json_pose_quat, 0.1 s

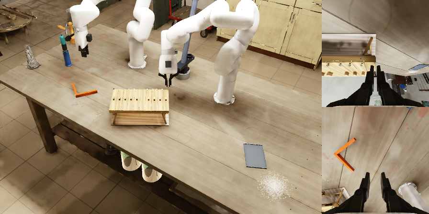R 371 -480 200, 0 0 -100, -92 -39 0, 24. L 293 78 156, 43 31 -85, -57 82 2, 6. Camera 1419 793 1126, -63 -42 -65, -56 83 0
{"right": {"position": [0.371, -0.480, 0.200], "rotation": [0.001, -0.835, 0.551, 0.000], "gripper": 0.024}, "left": {"position": [0.293, 0.078, 0.156], "rotation": [0.263, -0.285, 0.917, 0.090], "gripper": 0.006}}

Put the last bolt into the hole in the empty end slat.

{"left": {"position": [0.290, 0.074, 0.145], "rotation": [0.263, -0.276, 0.920, 0.092], "gripper": 0.000}}
